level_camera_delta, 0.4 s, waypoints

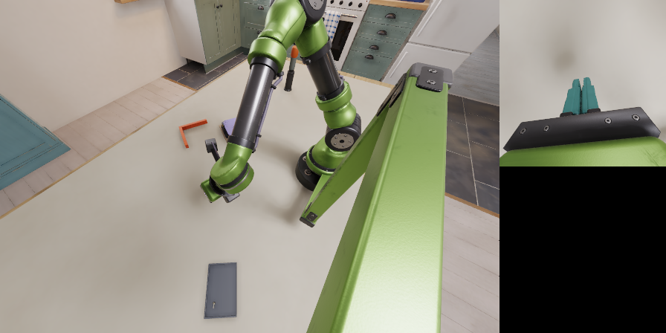R -90 431 233, -28 90 35, 80 1 61, 7. Camera 1297, 0 81 59, 100 0 0

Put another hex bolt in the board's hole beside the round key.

R503488600477551489501
